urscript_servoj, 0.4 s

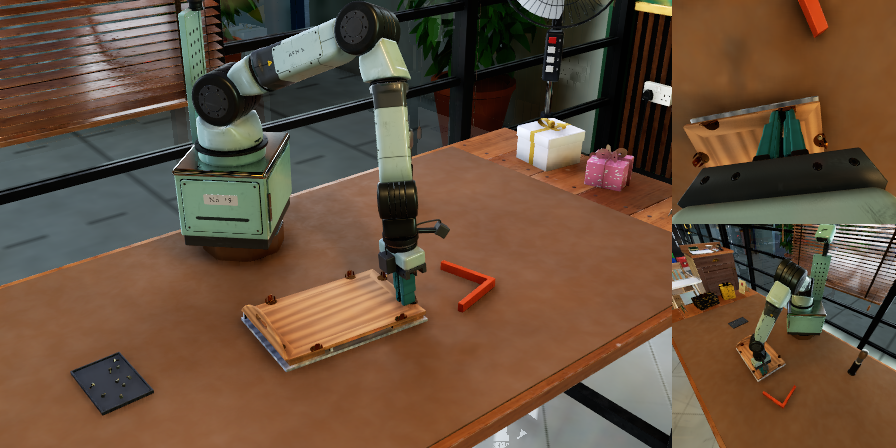R joints 14 59 -23 106 -118 -28 -122, 407 -257 37, 8 7 -99, 62 -79 0, 8. Camera 485 -1601 875, -14 88 -45, 99 15 -2
servoj([0.2491, 1.0231, -0.3965, 1.8566, -2.0674, -0.4953, -2.1314])
rq_move(233)

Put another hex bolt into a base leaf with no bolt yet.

servoj([0.2039, 1.0182, -0.4399, 1.8562, -2.1093, -0.5103, -2.0879])
rq_move(230)
